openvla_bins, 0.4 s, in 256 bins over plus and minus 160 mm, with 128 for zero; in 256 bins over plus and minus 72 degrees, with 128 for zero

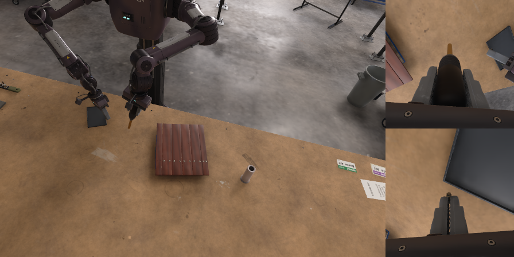R -457 -63 1280, 23 77 59, -62 -35 70, 2. L -264 -81 1069, -34 48 81, -86 -51 -6, 33. Base. Camera 1038, 12 -63 -77

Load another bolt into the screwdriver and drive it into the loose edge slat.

150 143 119 94 88 81 0 116 121 134 127 128 133 1 128 128 128
